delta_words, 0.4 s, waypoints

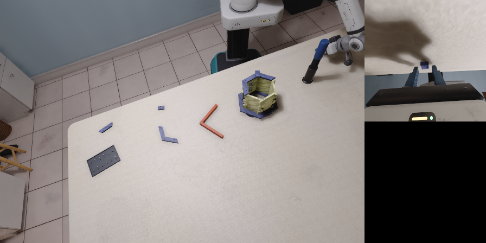R 575 916 919, -28 71 65, -92 0 -40, 35. Base. Camera 937, -15 85 51, 98 17 0

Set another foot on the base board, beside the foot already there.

R down 5 tipaway 0
